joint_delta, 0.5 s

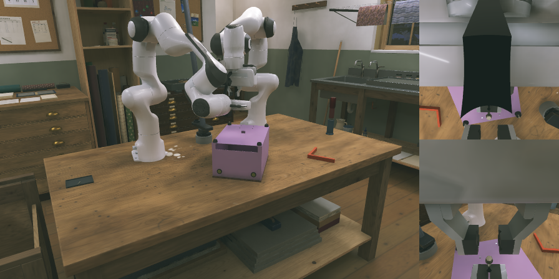R joints 21 5 -12 132 71 99 -140, 436 -87 321, -50 86 -13, 87 50 0, 2. L joints 43 4 7 110 0 67 -10, 431 -78 363, 0 0 -100, -86 -50 0, 17. Camera 1519 -845 592, -82 48 -32, 51 86 -3

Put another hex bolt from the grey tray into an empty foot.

R500500500500500500500501 L499507501516499476502500
